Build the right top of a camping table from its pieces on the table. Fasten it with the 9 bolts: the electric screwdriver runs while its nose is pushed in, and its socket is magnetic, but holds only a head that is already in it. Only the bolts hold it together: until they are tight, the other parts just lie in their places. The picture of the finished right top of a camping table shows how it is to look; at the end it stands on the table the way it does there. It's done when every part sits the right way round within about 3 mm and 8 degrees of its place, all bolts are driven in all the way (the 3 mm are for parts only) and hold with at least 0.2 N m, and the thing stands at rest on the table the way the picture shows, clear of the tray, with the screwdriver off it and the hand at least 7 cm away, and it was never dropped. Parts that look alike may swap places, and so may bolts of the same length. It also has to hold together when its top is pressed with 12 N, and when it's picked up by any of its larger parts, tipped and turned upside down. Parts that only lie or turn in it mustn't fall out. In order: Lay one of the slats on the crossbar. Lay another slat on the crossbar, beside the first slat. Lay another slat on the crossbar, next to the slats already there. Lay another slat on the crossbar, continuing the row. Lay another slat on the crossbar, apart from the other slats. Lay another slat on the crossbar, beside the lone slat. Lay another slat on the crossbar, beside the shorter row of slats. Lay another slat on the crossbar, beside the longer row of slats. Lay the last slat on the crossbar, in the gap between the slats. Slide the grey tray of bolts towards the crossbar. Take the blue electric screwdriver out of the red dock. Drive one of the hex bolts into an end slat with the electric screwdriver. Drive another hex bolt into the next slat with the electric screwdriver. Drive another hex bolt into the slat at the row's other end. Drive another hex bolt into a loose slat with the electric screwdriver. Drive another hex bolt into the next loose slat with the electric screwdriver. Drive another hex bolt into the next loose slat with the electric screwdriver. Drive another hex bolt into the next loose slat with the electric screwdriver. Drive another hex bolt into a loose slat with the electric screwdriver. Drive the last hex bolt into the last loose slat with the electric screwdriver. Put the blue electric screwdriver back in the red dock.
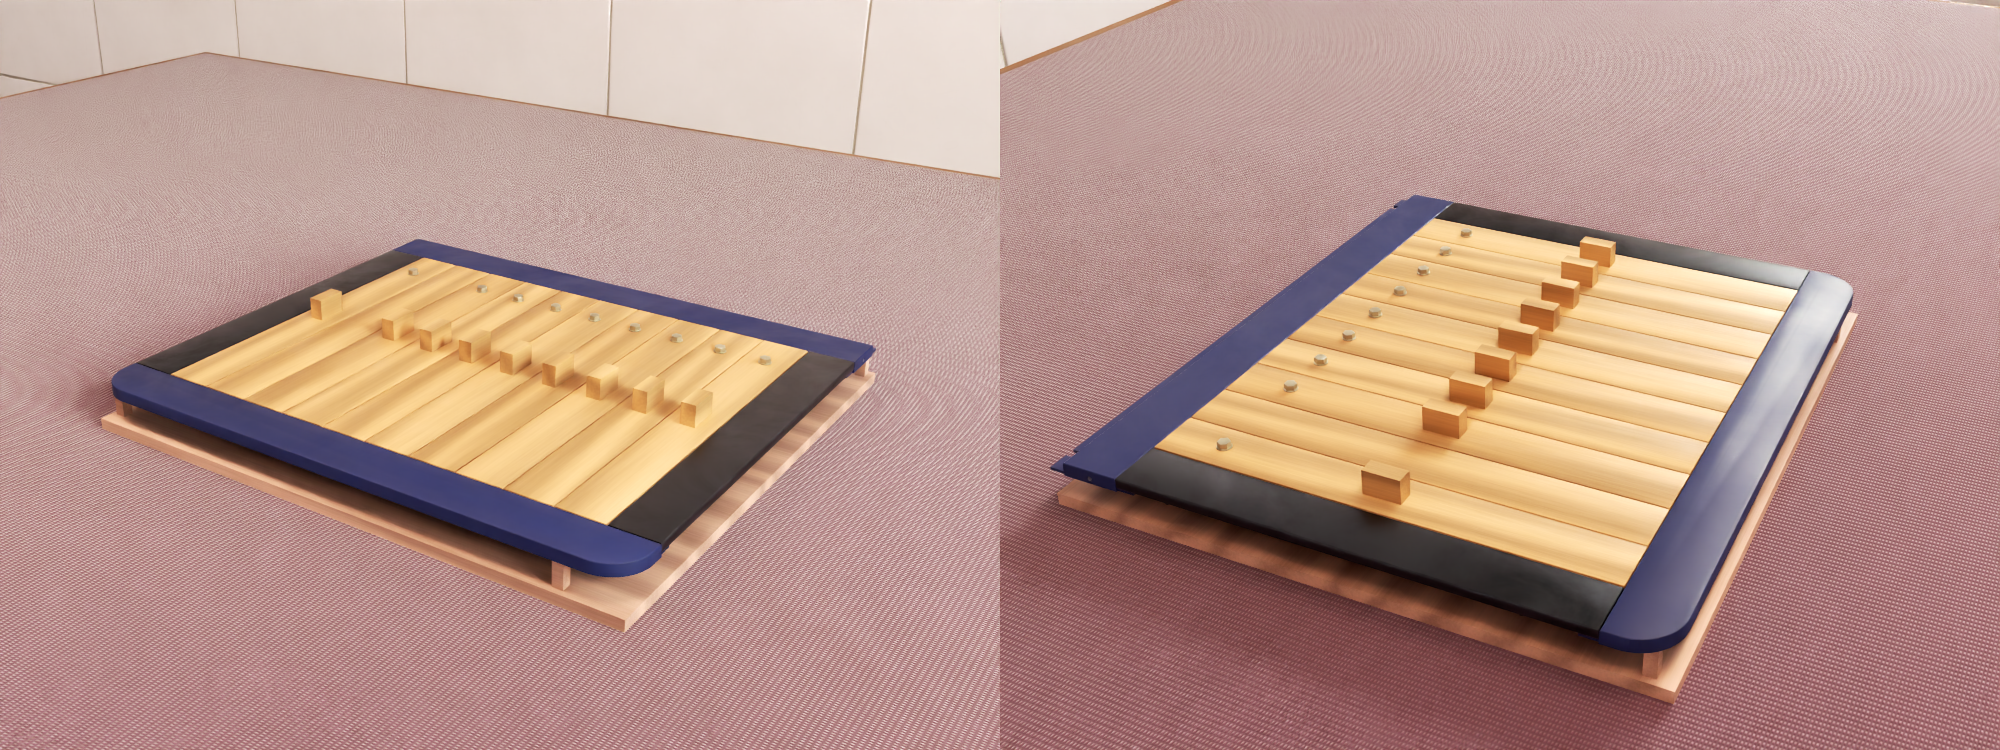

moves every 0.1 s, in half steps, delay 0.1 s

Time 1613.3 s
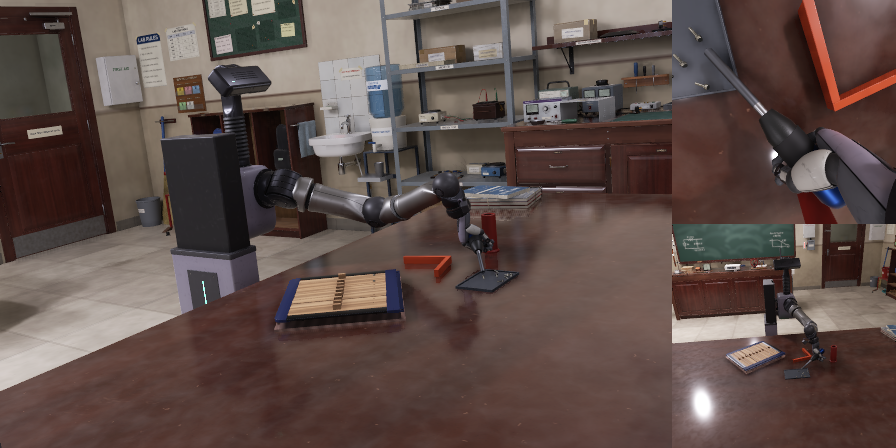C512 R590618709587550497452585524000t513542601i518548603m503535603r489544601e521599764

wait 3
Rm501499499
hold
R499496498
R504496491498502501500m500497498
R510494481
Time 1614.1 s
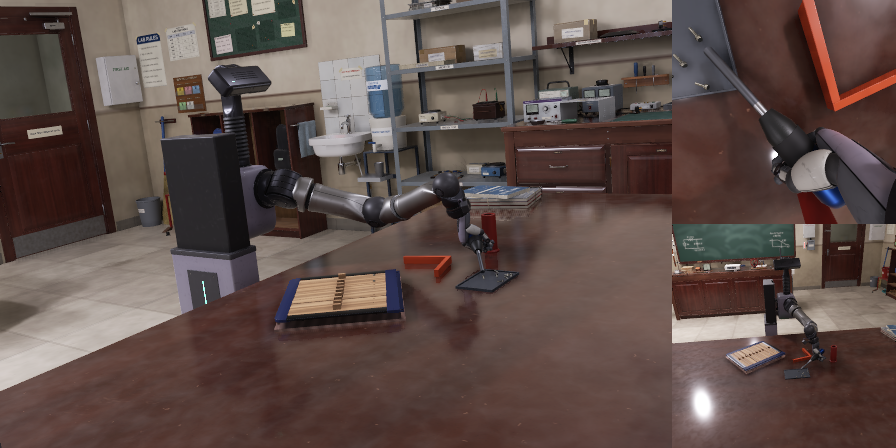C512 R590618709587550497452585524000t514542601i518548603m505535602r489544601e521599763

R513494471498502501500
R514494469498502501500
R509500476498502501500t501508497m500498499
R504506486
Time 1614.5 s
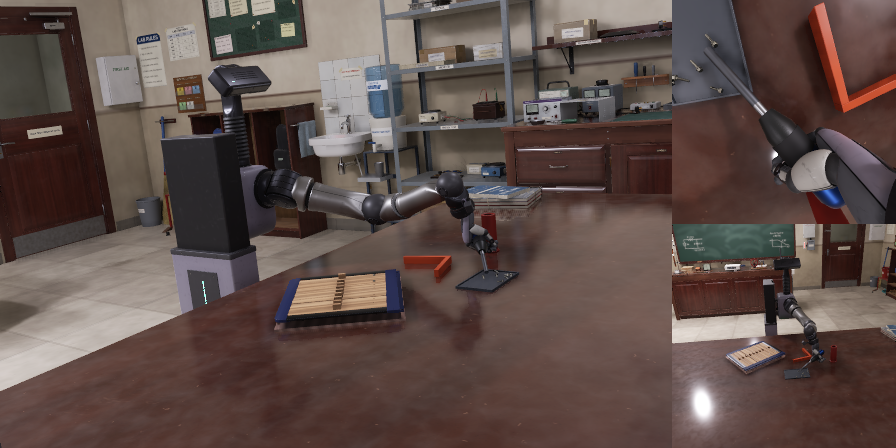C512 R592617705586550496452585524000t514542601i518548603m504534602r489544601e521595759

R499510494
R498512497m499497499
R495508499
R491502501
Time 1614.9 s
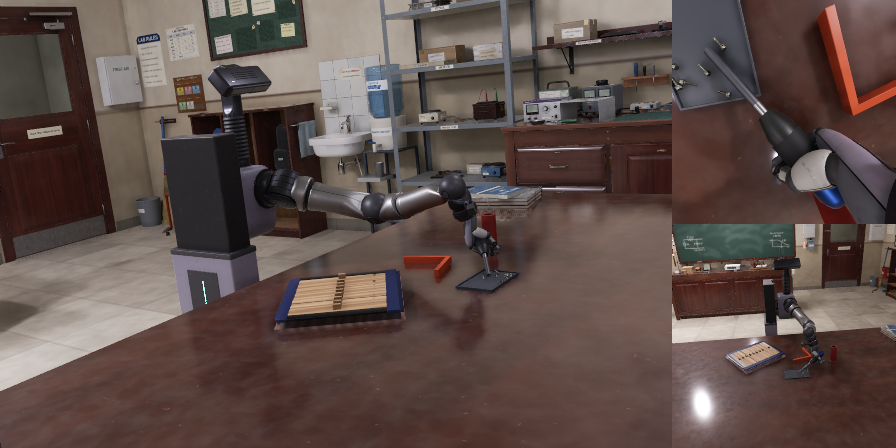C512 R593620702586550495452585524000t515541602i518548603m505534602r489544601e521595757

R489496502
R489494502
R490494503
R490494503
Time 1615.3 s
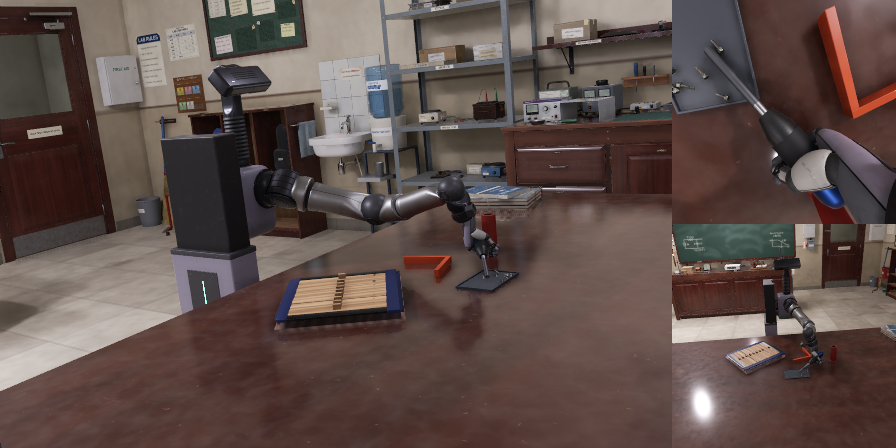C512 R592620702586550495452585524000t515541602i518548603m505534602r489544601e521596758

R490494503
R490494503
R494492501
R497490502t500509497
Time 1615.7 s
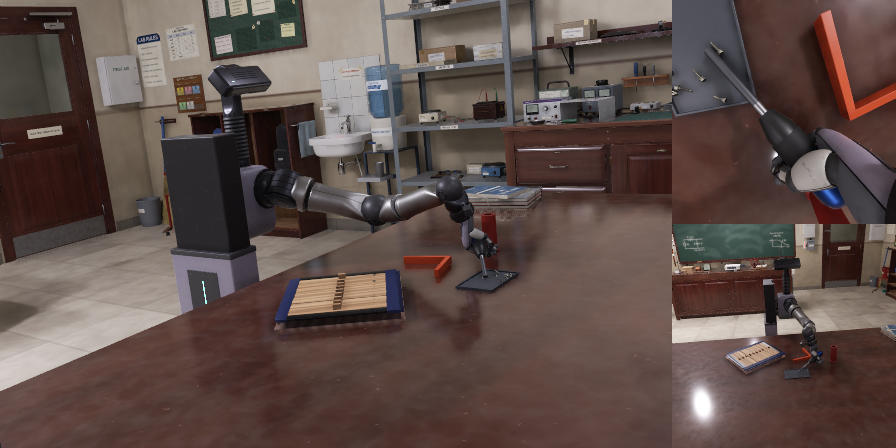C512 R590619703586550495452585524000t515541602i518548603m505534602r489544601e521596759

R500484504m499498499
R499480510
R488482516500496500500t500509496
R479486524500490500500
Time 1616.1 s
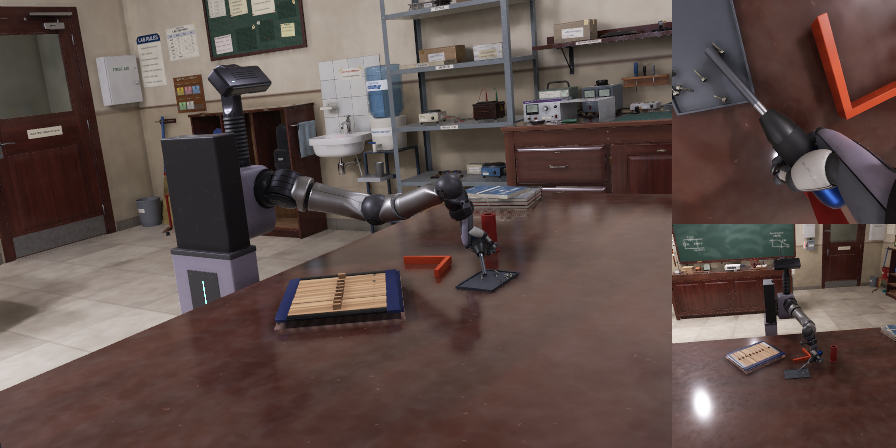C512 R590618703586550495452585524000t515541602i518548603m505534602r489544601e521596759

R470490529500484500500
R466492529498482501500
R468494528498482501500
R473496525500484500500
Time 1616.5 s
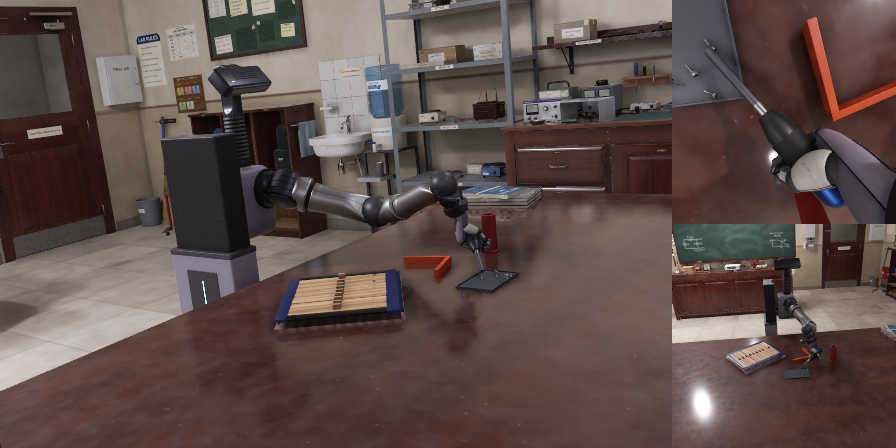C512 R587616707587550501451585520000t515541602i518548603m505534602r489544601e521598762

R481496518
hold
hold
Rm499499499
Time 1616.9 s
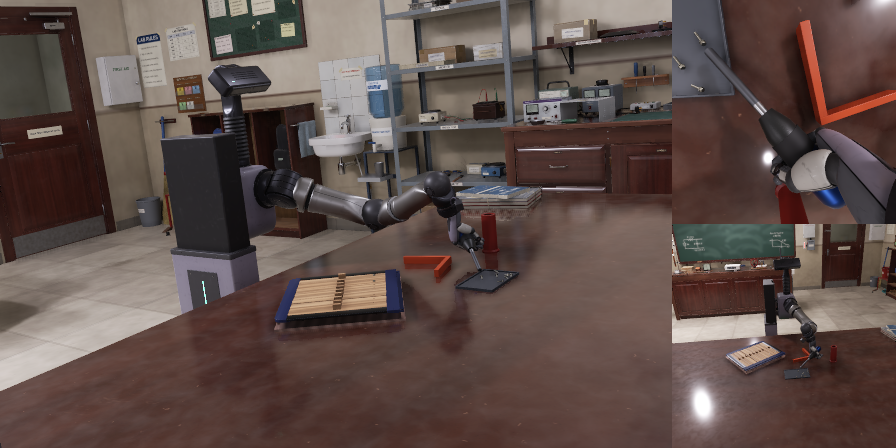C512 R584616710587550507450585517000t515541602i518548603m505534602r489544601e521601765

Rt499509496
R498496501498500501500t500508497m500500501
Rm500504503
hold
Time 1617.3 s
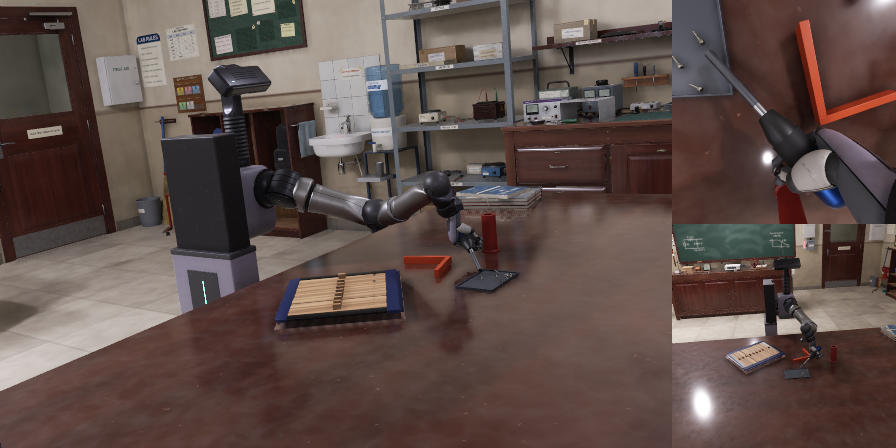C512 R583616710587550507450585517000t513542601i518548603m504534602r489544601e521601765

Rm500501501
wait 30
Rt500508497
hold
hold
hold
hold
hold
hold
hold
hold
hold
Rm500501501
hold
hold
hold
hold
hold
hold
hold
hold
hold
hold
hold
Ri499492497
hold
hold
hold
hold
hold
hold
hold
hold
hold
hold
hold
hold
hold
hold
hold
Rm500502501
hold
R504498495498504501500
R512500489498508501500
R521500481498512501500
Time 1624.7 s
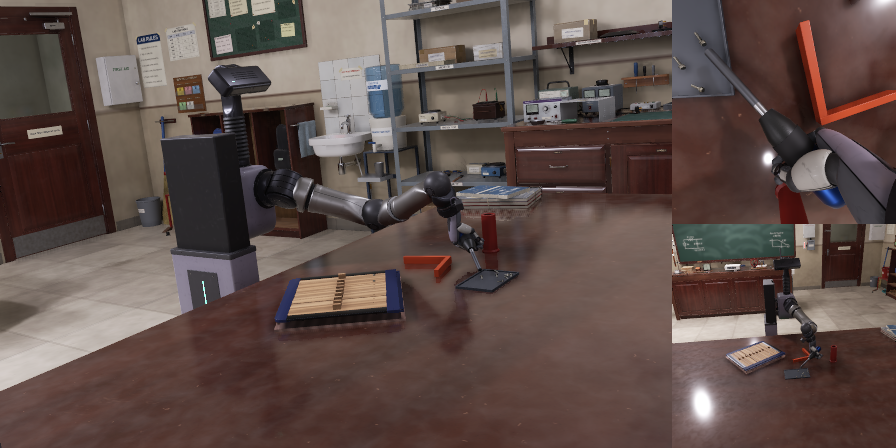C512 R584616710586550506450585517000t514542602i518548603m504535602r489544601e521601765

R527500475498516501500
R530502471498518501500
R530502471498516501500
R522506478498512501500
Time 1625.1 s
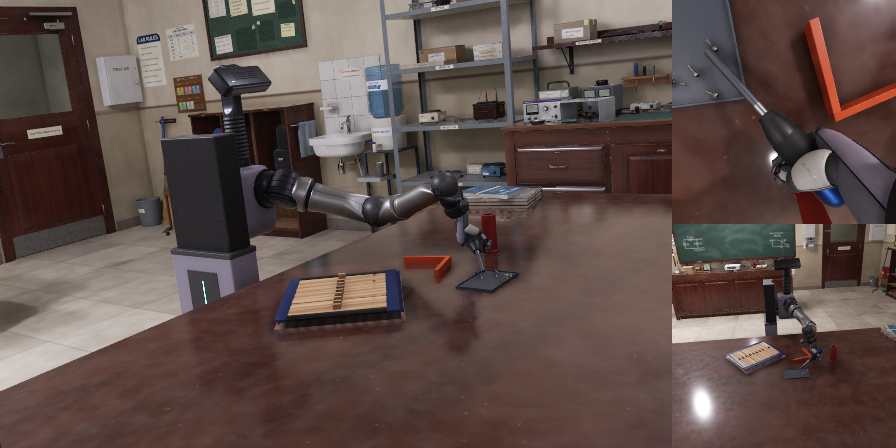C512 R589617705586550498451585521000t514542602i518548603m504535602r489544601e521598762

R511510487
R501512495498504501500
R499514498
R496510500
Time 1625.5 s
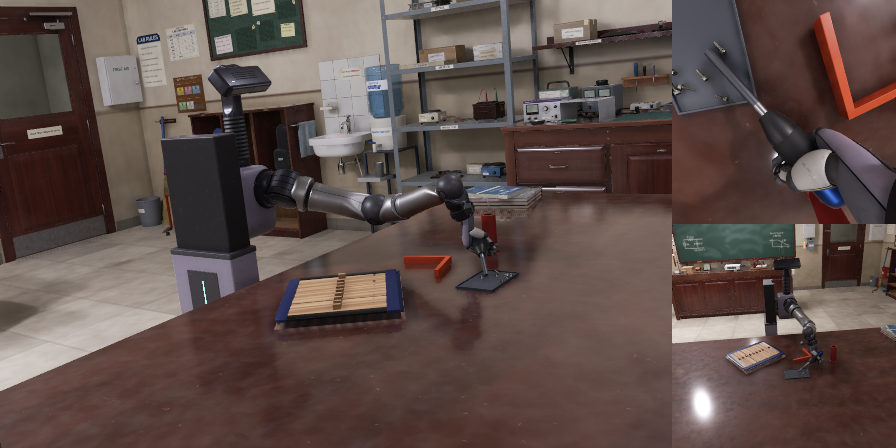C512 R591619703586551494452585522000t514542602i518548603m504535602r489544601e521596759

hold
R492498502
R490496503r501499500
R490494503m499502502
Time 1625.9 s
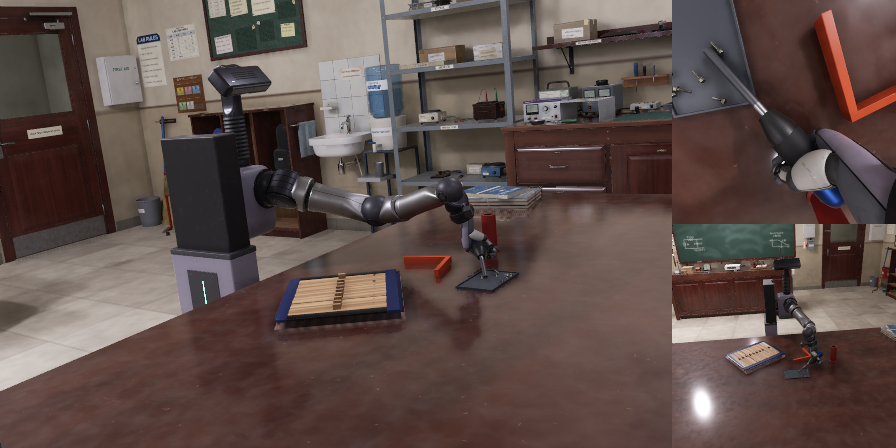C512 R590620703586551494452585522000t514542602i518548603m504535602r490544601e521597759

R489494502r500498499
R489492502
R490492503m500502502
R493492504m500503502
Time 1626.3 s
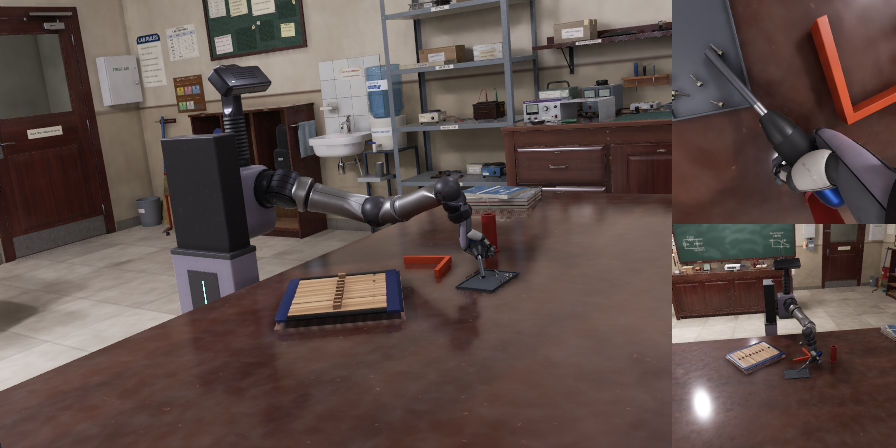C512 R589620703586551494452585522000t513542602i518548603m503536603r490542600e521597760

R497490502
R500484504m500501501
R500480507
R492480514500496500500
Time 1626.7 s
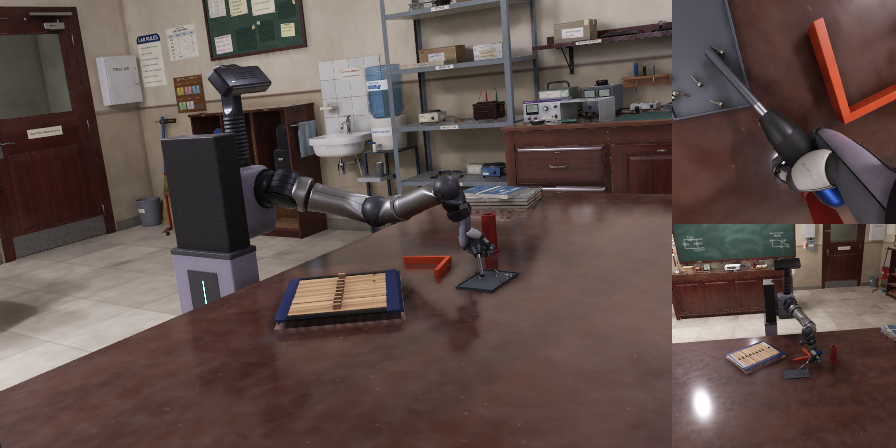C512 R589619703586551494452585522000t513542602i518548603m504536604r490542600e521597760

R482484520500492500500
R473490525500486500500
R468494528500482500500
R468496528498482501500
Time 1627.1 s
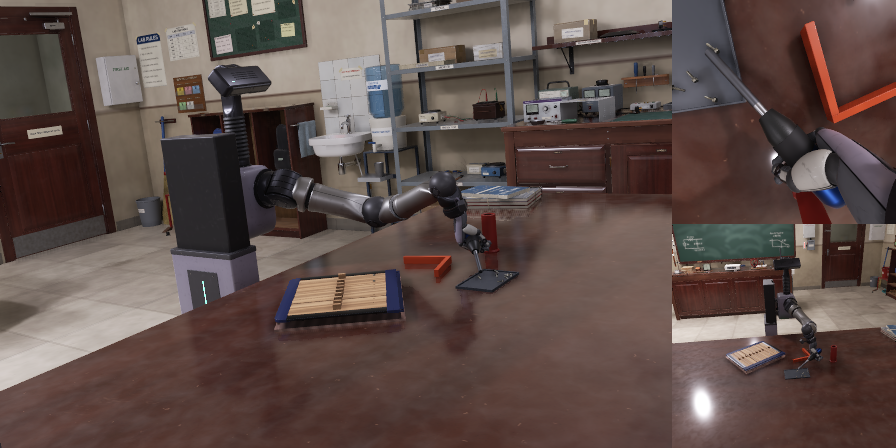C512 R586617706586550498451585520000t513542602i518548603m504536604r490542600e521598762

R468496525498484501500
R477498520498488501500
hold
hold
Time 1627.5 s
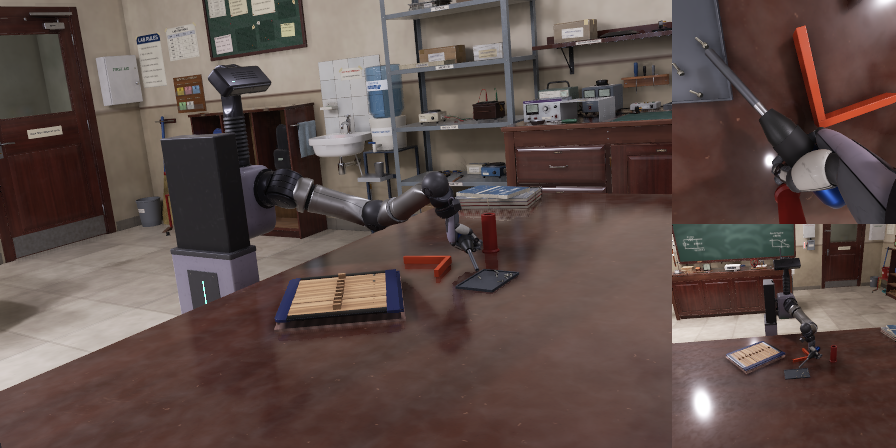C512 R582617710586550505450585516000t513542602i518548603m504536604r490542600e521601765

R497496502
R497496502501500502500e498504492
hold
R498496501
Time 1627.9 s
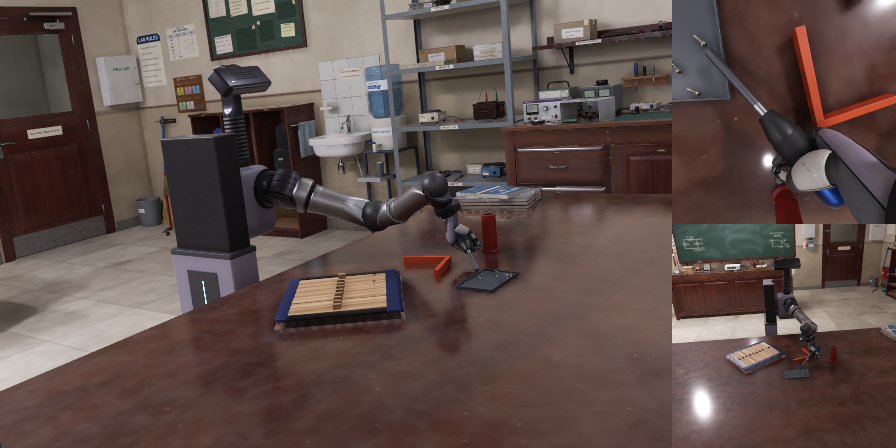C512 R582617710586550506449585516000t513542602i518548603m504536604r490542600e520602766

Rr501499500
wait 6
Rr500499499
hold
hold
hold
Rr500501500
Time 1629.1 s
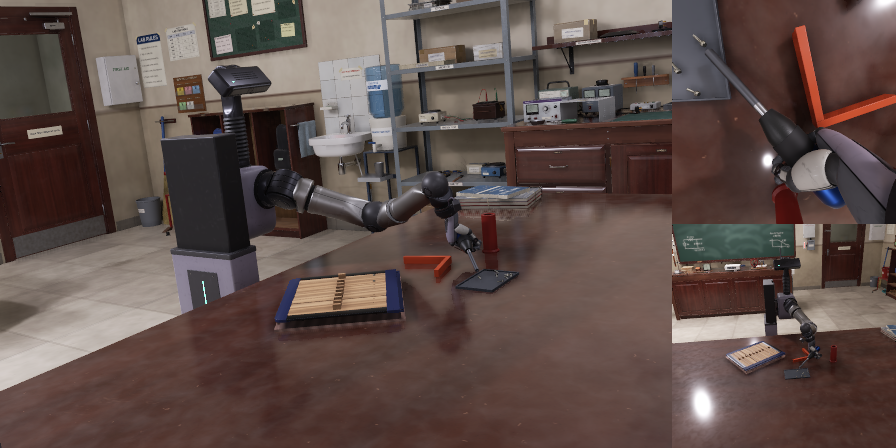C512 R582617710586551506449585516000t513542602i518548603m504536604r491541599e520602765

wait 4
Rm500501500
Rm499500500
Rm500500501
Rm500501501
Rm500502501
Rm500501500r499503502
hold
Rr500501501
Rt501507497
Rr500499500
hold
Rm500500501
Rr500499500
hold
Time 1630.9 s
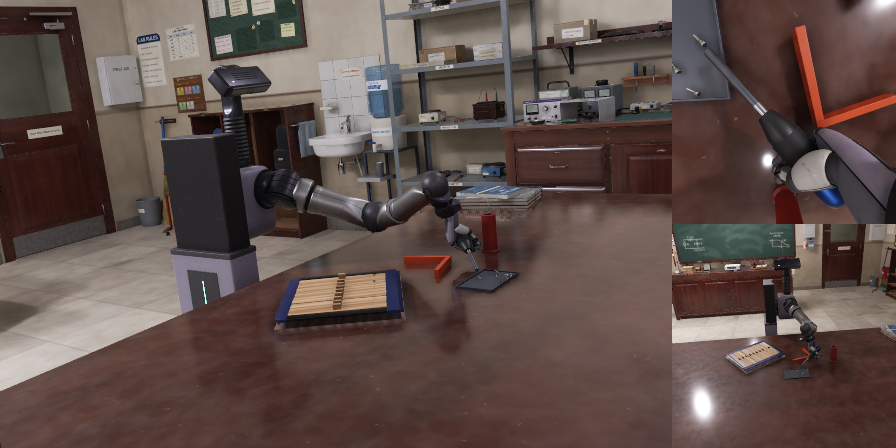C512 R582617710586551506449585516000t513542602i518548603m504536604r490543601e520602765

Rr500498499
hold
Rt500507497
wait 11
Rr500499500
hold
hold
Rr501498499
hold
hold
Rr499500500
Rm500500499r500501500
hold
Rr500499500
Rm500500501r500499500
hold
hold
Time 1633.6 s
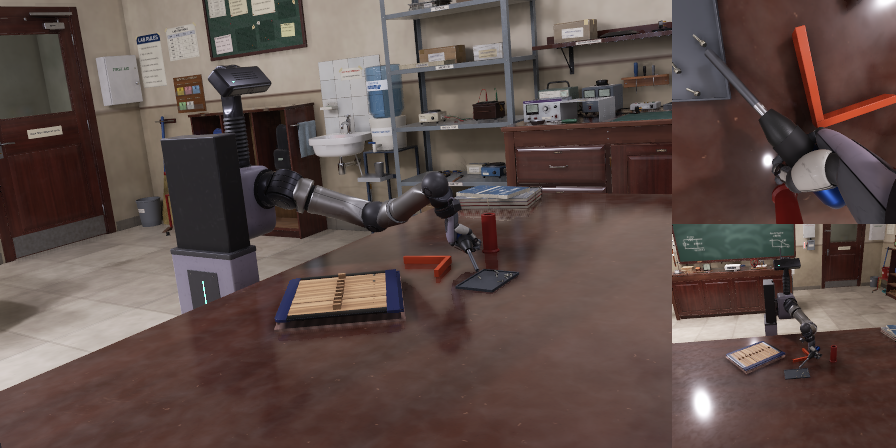C512 R582617710586551506449585516000t513542601i518548603m504536603r490540600e520602765

Rr500499499
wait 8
Rm500499499
hold
hold
Rm500501501
hold
hold
Rm500499500
hold
hold
hold
Rm500501500
hold
hold
Rm500499500
hold
hold
Rm500500501
hold
hold
Rm500499499
hold
hold
Rm500501500
Rm500501501
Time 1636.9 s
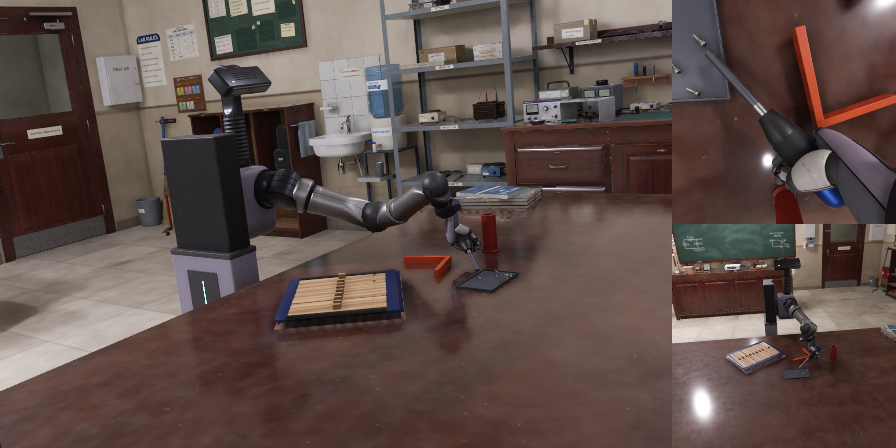C512 R582617710586551506449585516000t513542601i518548603m503536603r490540599e520602765

hold
hold
Rm500499499
Rr500499499
hold
Rm500501501
Ri499491496
hold
Rm500499500
Rr500501500
hold
hold
Rm501500500
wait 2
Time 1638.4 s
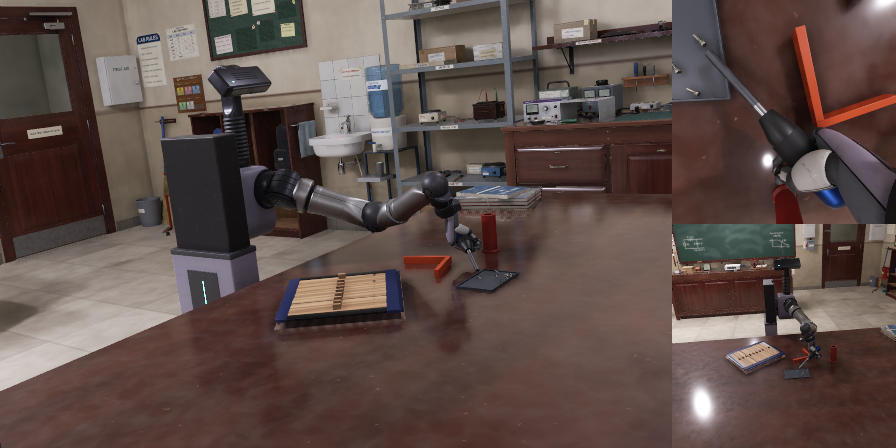C512 R582617710586551506449585516000t513542601i518548603m503536603r490540598e520602765

Rm500497498
Rm500496497
Rm500497498
Rm500500501
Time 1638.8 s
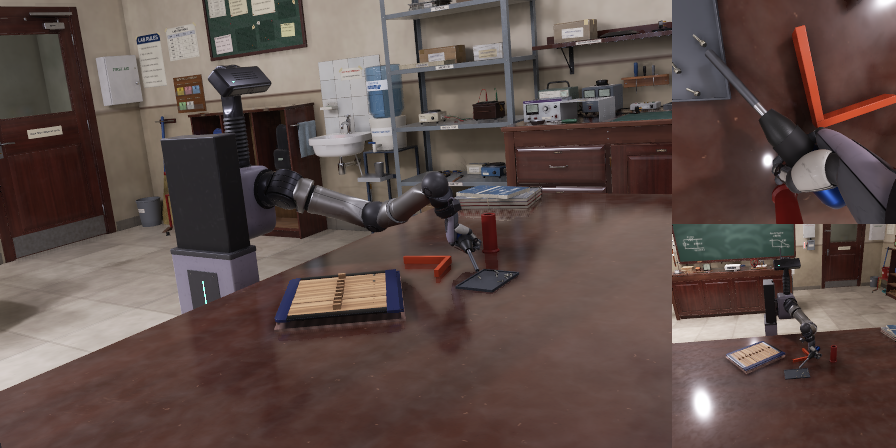C512 R582617710586551506449585516000t513542601i518548603m503535603r490540598e520602765

Rm500502502
Rm500501501
Rm501499499
Rm501498499
Rm501497499r500501501
Ri499492497m500496498
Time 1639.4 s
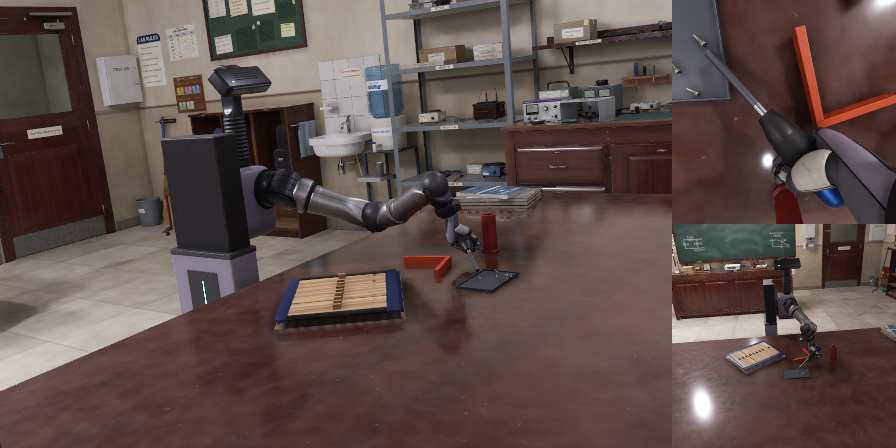C512 R582617710586551506449585516000t513542602i518548603m504536603r490540598e520602765

Rt500508497m500495497
Rm500496497r500503502
Rt501508497m500499499
hold
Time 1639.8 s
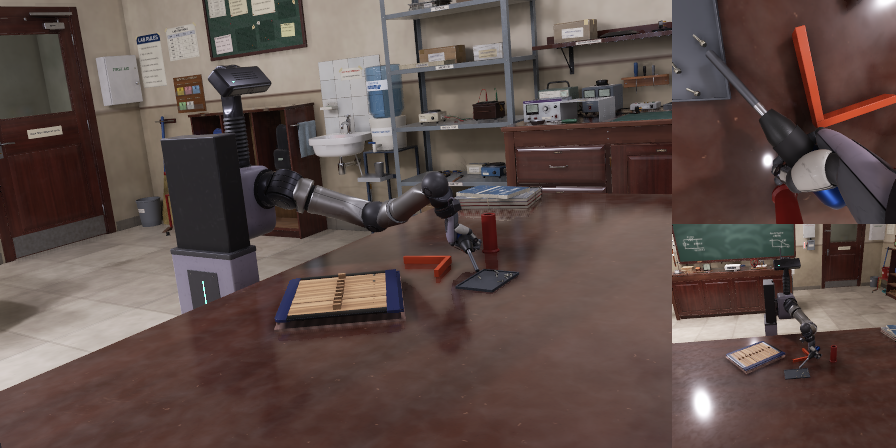C512 R582617710586551506449585516000t513541602i517548603m504535603r490542600e520602765

hold
Rm501500500
hold
Rm500499500
Rm500496498
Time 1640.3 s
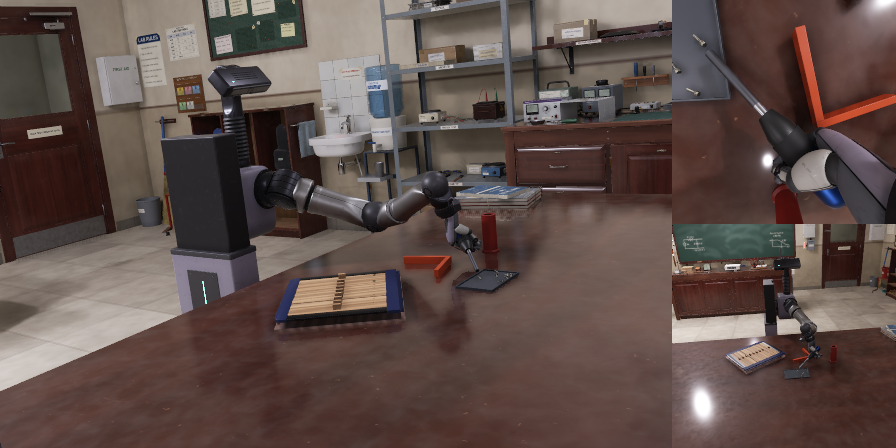C512 R582617710586551506449585516000t514541602i517548603m504536603r490543601e520602765

Rt500508497
Rm500499499
Rm500501500
hold
hold
Rm500499500
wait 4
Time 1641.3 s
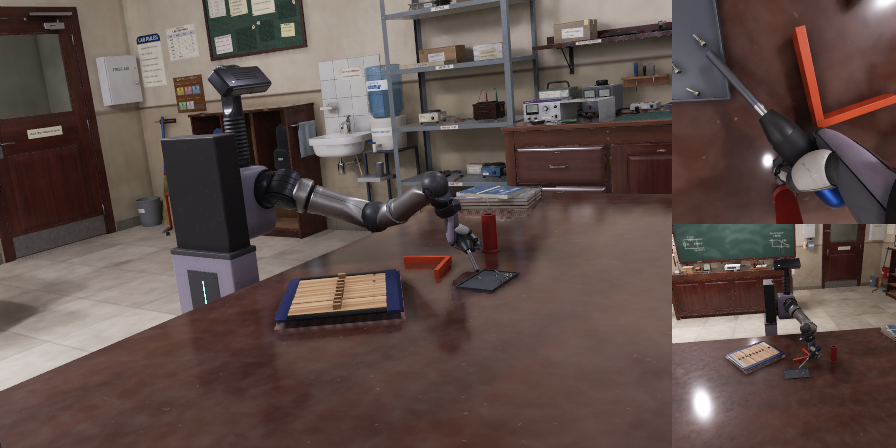C512 R582617710586551506449585516000t513541602i517548603m503536603r490544601e520602765

hold
hold
hold
hold
hold
hold
Ri500492497
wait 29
R498490497502504496500
R499480491507508492500
R501464481512514484500
R503448473516520477500
R504438467521524472500
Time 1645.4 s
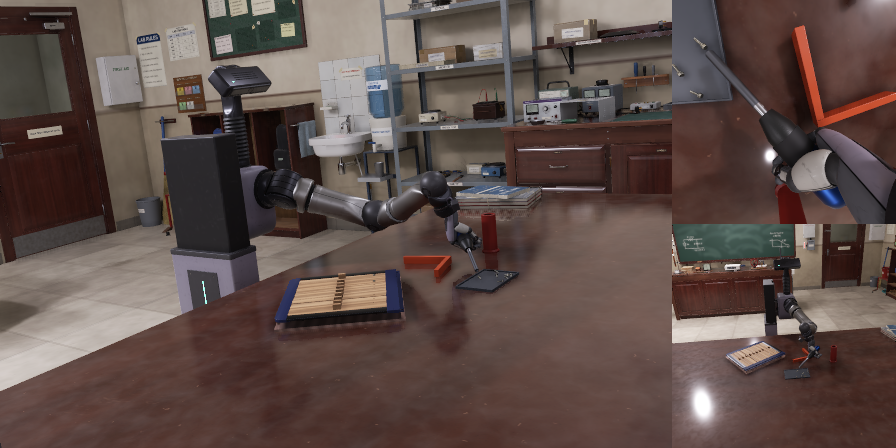C512 R582615709588547505453586520000t513541602i518548603m503536603r490544601e521601765

R504434467523526468500
R502434467526528469500
R501434465526528469500
R499432462527530471500
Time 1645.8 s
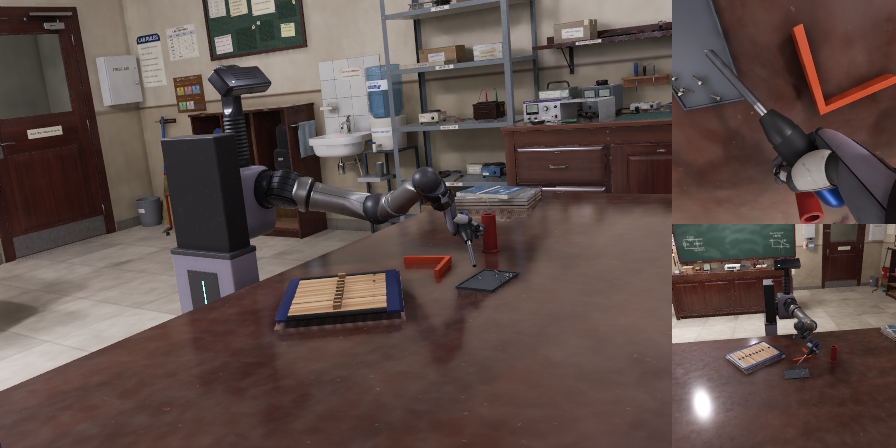C512 R583605703595532497472589537000t513541602i518548603m503536603r490544601e522596763

R498432460525530472500
R497434458525530472500
R498436457526530473500
R498438457527532475500
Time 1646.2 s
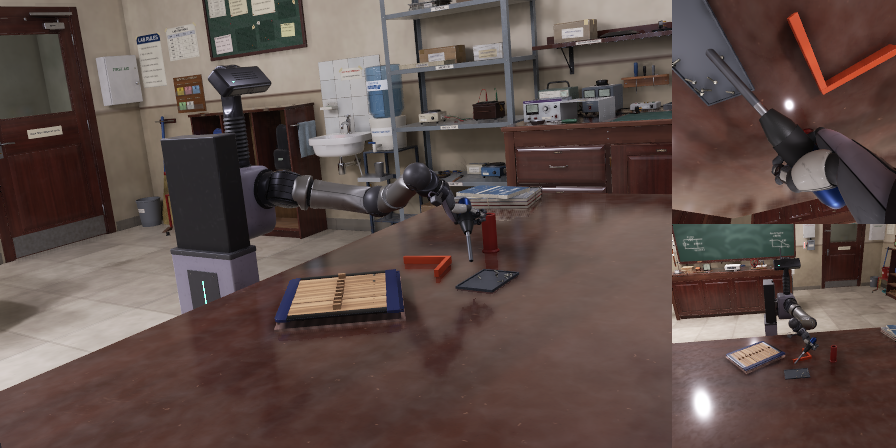C512 R583595696597517484494585552000t513541602i518548603m503536603r490544601e523590760

R501440458528534477500
R502442460527536479500
R506444462527536479500
R508448465527536482500
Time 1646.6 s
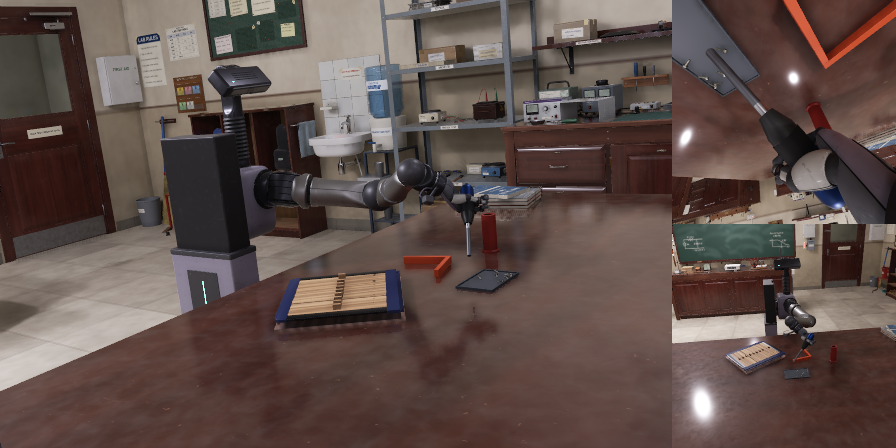C512 R583585689594508468515575564000t513541602i518548603m503536603r490544601e523585758

R510452466528538484500
R515458470527540487500
R519462473525540488500
R521468476522540487500
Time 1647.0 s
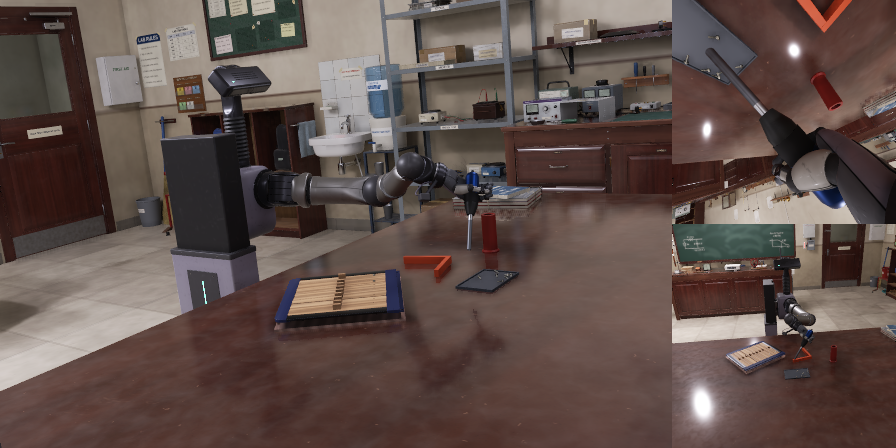C512 R585578683586506450536562569000t513541602i518548603m503536603r490544601e523582757

R520474475522542487500
R515480475521542485500
R511486475521540481500
R501492474520540479500
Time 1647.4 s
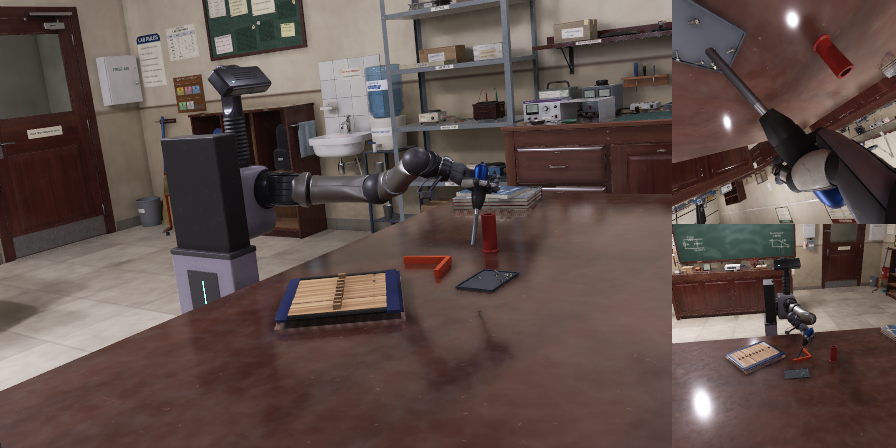C512 R588574678573508432556550566000t513541602i518548603m503536603r490544601e524580759

R492500470521538476500
R480506465520538475500
R469514462519536473500
R457522458519536473500
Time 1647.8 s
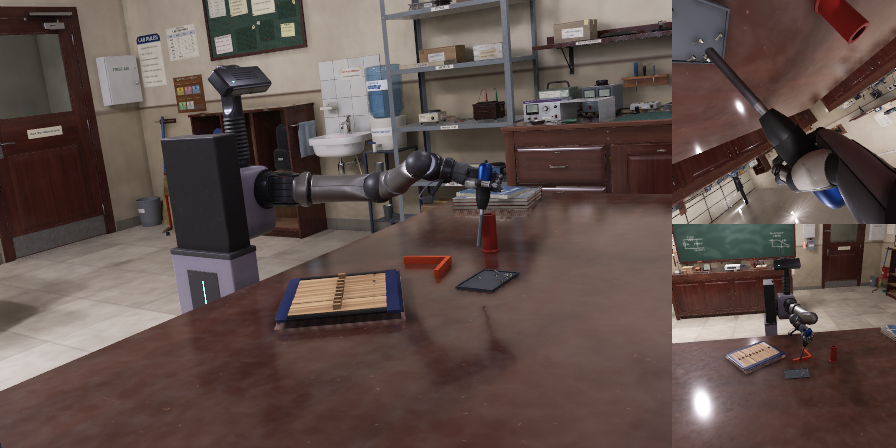C512 R588574673558508419575535557000t513541602i518548603m503536603r490544601e524580762

R446530455522536474500
R446540459519532477500
R454550469515526482500
R468554481509516488500t500508497
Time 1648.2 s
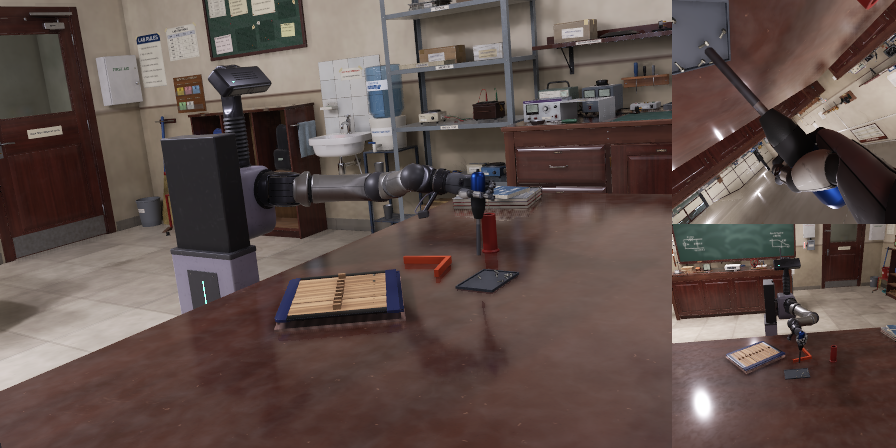C512 R581579666542510410588517544000t513541602i518548603m503536603r490544601e525580764

R481552490506508494500r500499500
R489538497503504498500
R496520500
hold
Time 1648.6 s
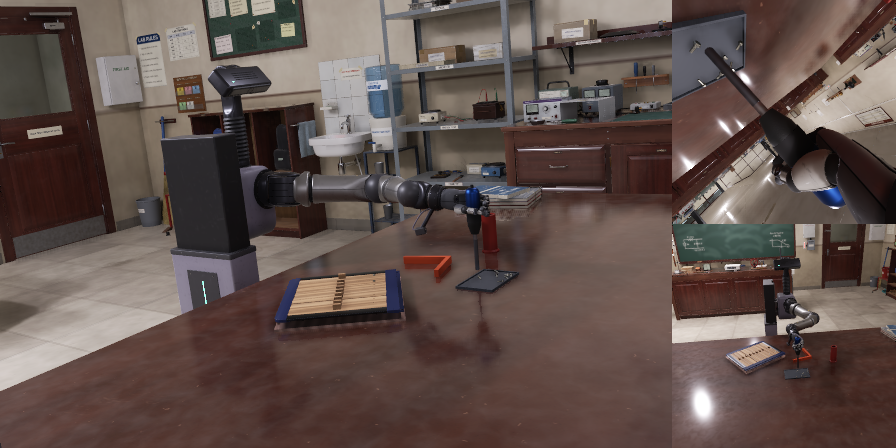C512 R577588663537511408592510538000t513541602i518548603m503536603r490543601e525582765

Rr500499499
hold
hold
hold
R499496503502500499500
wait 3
